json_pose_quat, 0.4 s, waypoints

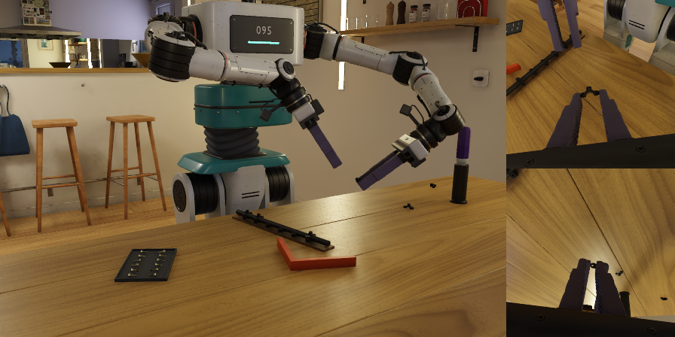R 374 70 155, 32 45 -83, -83 56 -2, 16. L 402 142 97, -45 -63 -63, -80 60 -3, 29. Base. Camera 1261 -707 379, -84 51 -20, 52 86 0
{"right": {"position": [0.374, 0.070, 0.155], "rotation": [0.258, -0.450, 0.845, 0.128], "gripper": 0.016}, "left": {"position": [0.402, 0.142, 0.097], "rotation": [0.379, 0.398, -0.810, 0.202], "gripper": 0.029}, "base": [0.000, 0.000, 0.000]}

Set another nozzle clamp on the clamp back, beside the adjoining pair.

{"right": {"position": [0.387, 0.093, 0.133], "rotation": [0.283, -0.472, 0.824, 0.133]}, "left": {"position": [0.407, 0.122, 0.098], "rotation": [0.403, 0.415, -0.789, 0.208], "gripper": 0.001}}
